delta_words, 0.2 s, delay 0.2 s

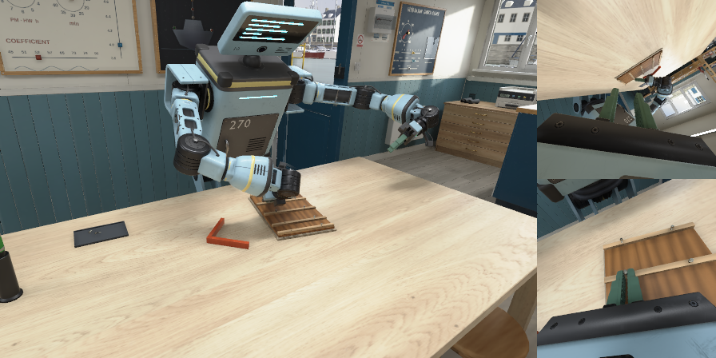R 22 520 1110, -27 62 74, 94 1 33, 6. L 516 361 1300, -76 56 -32, -11 -60 -79, 28. Base. Camera 1321, 1 37 93, 100 -3 0

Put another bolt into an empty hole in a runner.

R down 3 away 1 close 6 L right 0
